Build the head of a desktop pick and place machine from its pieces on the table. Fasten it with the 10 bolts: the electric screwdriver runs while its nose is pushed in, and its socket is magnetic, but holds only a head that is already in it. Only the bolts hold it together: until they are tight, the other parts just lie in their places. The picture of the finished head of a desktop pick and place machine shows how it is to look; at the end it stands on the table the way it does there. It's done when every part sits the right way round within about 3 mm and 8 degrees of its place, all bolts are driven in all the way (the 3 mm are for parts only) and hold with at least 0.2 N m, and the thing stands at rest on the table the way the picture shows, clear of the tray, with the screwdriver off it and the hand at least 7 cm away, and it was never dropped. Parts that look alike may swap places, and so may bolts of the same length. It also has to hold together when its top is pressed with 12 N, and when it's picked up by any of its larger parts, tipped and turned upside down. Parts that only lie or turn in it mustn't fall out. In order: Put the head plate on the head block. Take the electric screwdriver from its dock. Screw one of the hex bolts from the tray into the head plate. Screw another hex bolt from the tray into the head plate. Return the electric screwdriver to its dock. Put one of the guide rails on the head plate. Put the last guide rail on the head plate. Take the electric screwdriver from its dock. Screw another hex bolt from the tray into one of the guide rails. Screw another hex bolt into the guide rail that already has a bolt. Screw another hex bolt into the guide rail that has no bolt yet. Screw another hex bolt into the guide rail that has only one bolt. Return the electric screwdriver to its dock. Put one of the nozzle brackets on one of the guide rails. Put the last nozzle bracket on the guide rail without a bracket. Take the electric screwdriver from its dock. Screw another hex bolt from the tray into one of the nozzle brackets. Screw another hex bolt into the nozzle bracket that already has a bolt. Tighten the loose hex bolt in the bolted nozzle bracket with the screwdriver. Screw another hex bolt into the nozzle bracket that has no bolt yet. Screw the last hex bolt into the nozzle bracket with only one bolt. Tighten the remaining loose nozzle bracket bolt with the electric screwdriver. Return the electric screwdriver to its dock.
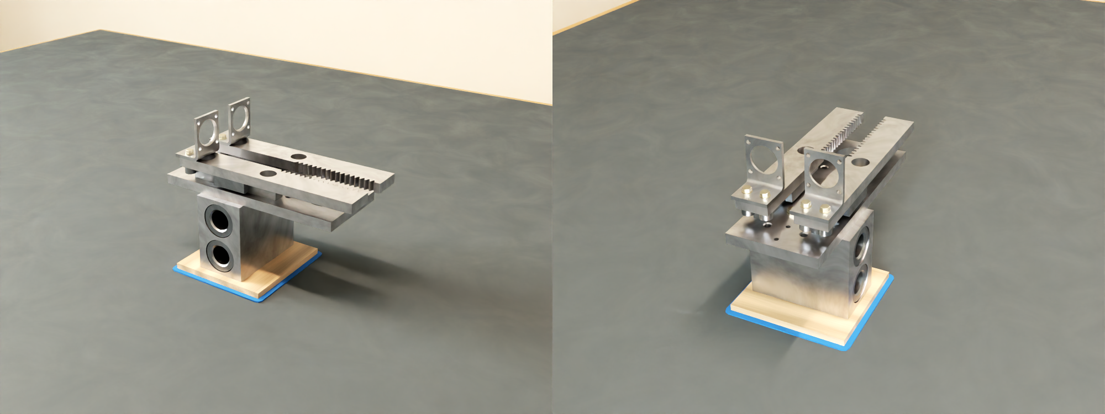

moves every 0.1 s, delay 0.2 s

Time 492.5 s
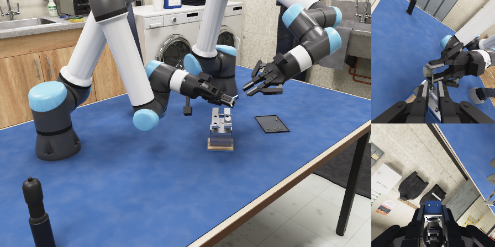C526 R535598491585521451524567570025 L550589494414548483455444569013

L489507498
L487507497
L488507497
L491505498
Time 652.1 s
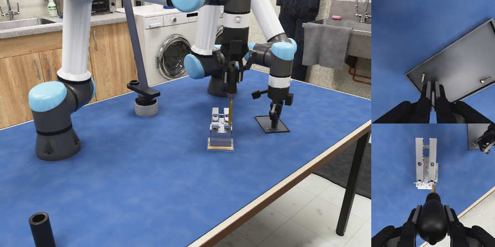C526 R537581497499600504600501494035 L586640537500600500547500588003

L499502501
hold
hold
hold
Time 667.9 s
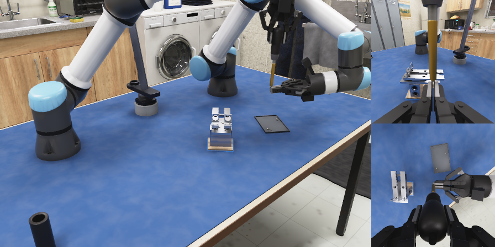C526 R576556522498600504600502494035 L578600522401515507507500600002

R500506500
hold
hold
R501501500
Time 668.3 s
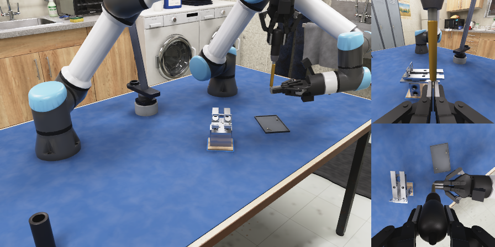C526 R575558521498600504600502494035 L578600522401515507507500600002

hold
R500502500
R500502500
hold
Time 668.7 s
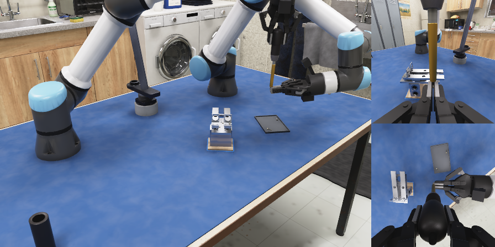C526 R576557521498600504600502494035 L578600522401515507507500600002

hold
hold
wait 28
L500499501500500501506
hold
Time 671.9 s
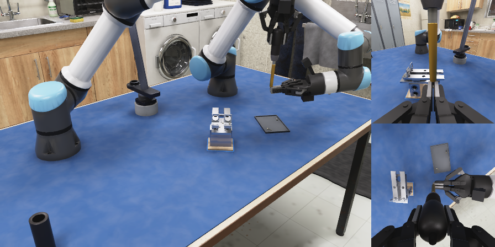C526 R576557521498600504600502494035 L578600522401515507507500600002

L500500500500500500500
R499498500
R498497500
R495496500 L502500500
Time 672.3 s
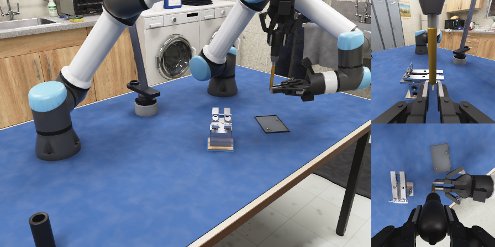C526 R575558521498600504600502494035 L578599522401515507507500600012

R491496499 L503500500
R485497495 L508499499
R478500489 L513498499500500500503
R472504484 L516499500501499499503
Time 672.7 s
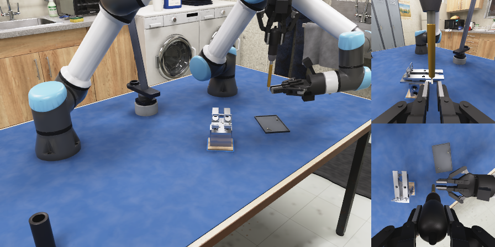C526 R571557521498600504600502494035 L580599522401515507507500600012

R467506481 L516501502503497497494
R466507480 L512503504505494495500
R466507479 L507506507507491492500
R465508478499500499500 L504508509508490490500
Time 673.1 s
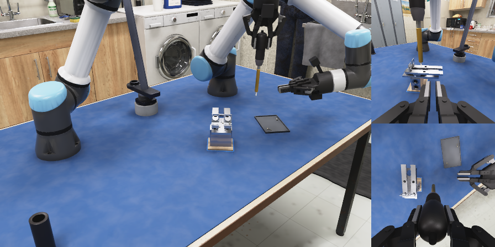C526 R558560513498600505600502494035 L586600523402518503502496600009

R465508479 L503509510508489489500
R466508479 L502510510509489489500
R468509480 L502509510509489488500
R474512484 L502509510509489488500
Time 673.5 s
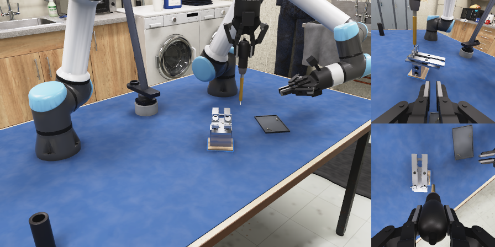C526 R543564503500600504600501494035 L588604527406533491485484597009

R482515489 L502509510509489488500
R490518494 L502510511509489488500
R496518497 L501510511509489488500
R499515499 L502510510509489489500
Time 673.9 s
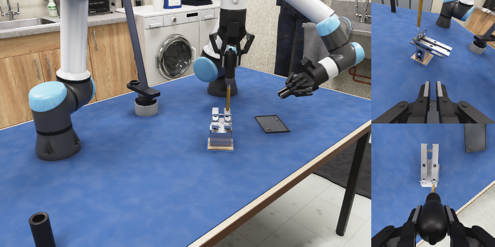C526 R534571498499600504600501494035 L589608532415550481465475590009

R500510500 L502509510509488488500
R500505500 L502509511509488488500
L502509511509489488500
L502510511509489488500
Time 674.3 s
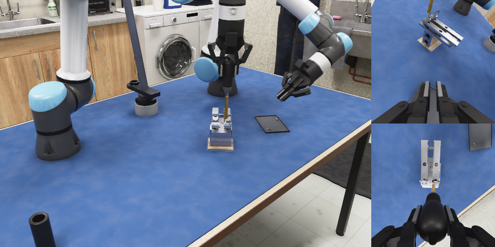C526 R534576498499600504600501494035 L590612536428565476446470579009

L502510511509489488500
L502509511509489489500
L502509511509489489500
L502510511509489488500
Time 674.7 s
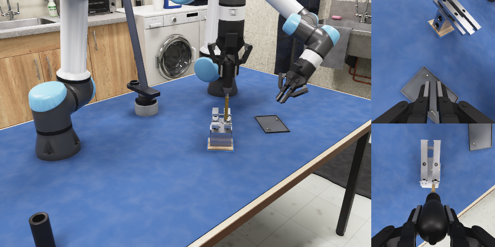C526 R534576498499600504600501494035 L591617541444579475429471564009

L502510511509489488500
L502509511509489489500
L502509511509489489500
L502509511509490489500
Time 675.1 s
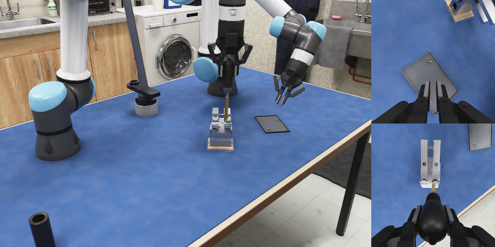C526 R534576498499600504600501494035 L592621546463590478415476547009

L503509511509490489500
L503509512510489489500
L502510512510489489500
L502509511509489489500
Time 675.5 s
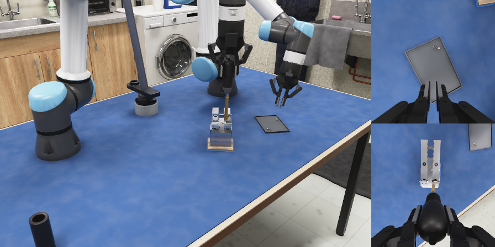C526 R534576498499600504600501494035 L593625551480597487406485529009

L502509511509490489500
L502510509507491491500
L501513507505493494500
L500513504503497496500
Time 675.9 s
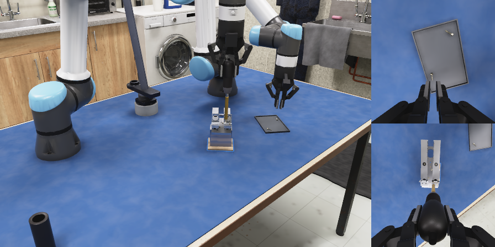C526 R534576498499600504600501494035 L594629556496600497401497513009

L500513502502499498500
L500511501
L500508500
hold
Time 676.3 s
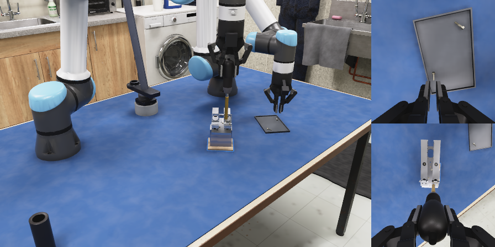C526 R534576498499600504600501494035 L594635557500600500400500510009

hold
L500500500
hold
hold
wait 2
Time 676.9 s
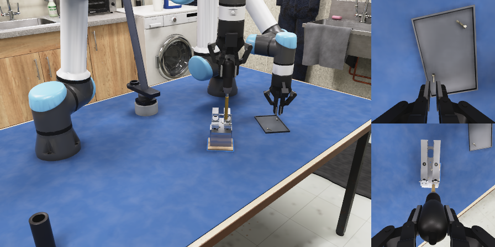C526 R534576498499600504600501494035 L594636557500600500400500510009

hold
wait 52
R500499501 L500501500
L500504499
R500500501499500500500 L499507499500499500500
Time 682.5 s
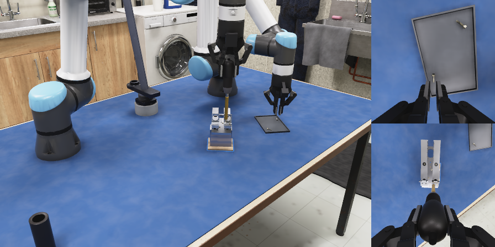C526 R534576498499600504600501494035 L594636557500600500400500510009

R500501501 L499510499
R500502501 L500509499500499500500
R500503500 L500507499
R500503500
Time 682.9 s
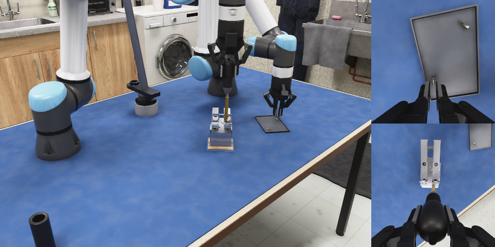C526 R534577498499600503600501494035 L594639556500600500400500509009

R500503500 L500501500
R500503500
R500502500
R500501500
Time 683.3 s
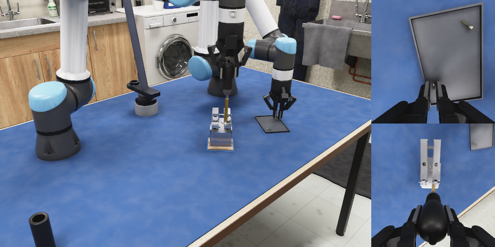C526 R534578498499600503600501494035 L594641556500600500400500508009

hold
hold
hold
hold
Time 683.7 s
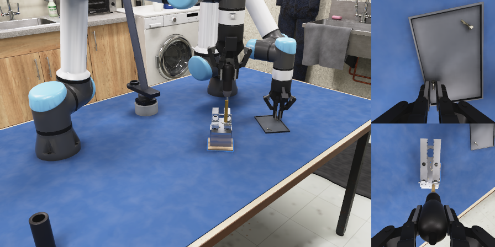C526 R534579498499600503600501494035 L594641556500600500400500508009

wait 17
L500500500500500500503
L500500500500500500503
L500500500500500500494
hold
L499501500500500500497
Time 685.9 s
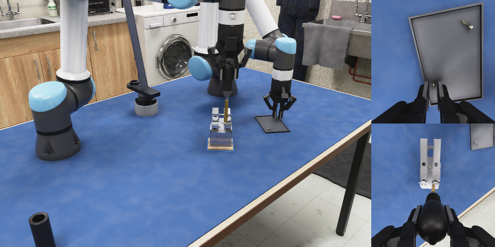C526 R534579498499600503600501494035 L594640556500600500400500508003

L500501500500500500503
L500502500
L497501500
L500500500
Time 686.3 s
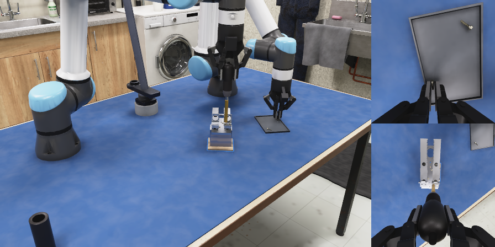C526 R534579498499600503600501494035 L594640556500600500400500508003

hold
hold
hold
hold
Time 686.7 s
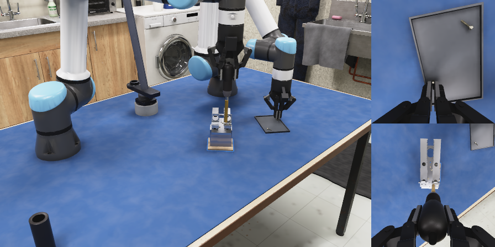C526 R534579498499600503600501494035 L594640556500600500400500508004

hold
hold
hold
hold
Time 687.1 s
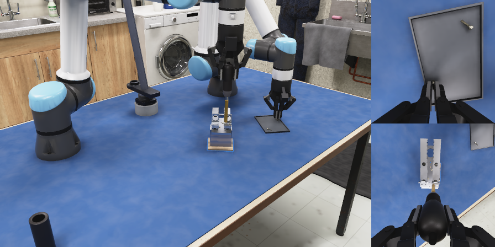C526 R534579498499600503600501494035 L594641556500600500400500508004

L500500500500500500506
hold
hold
hold
L500499500
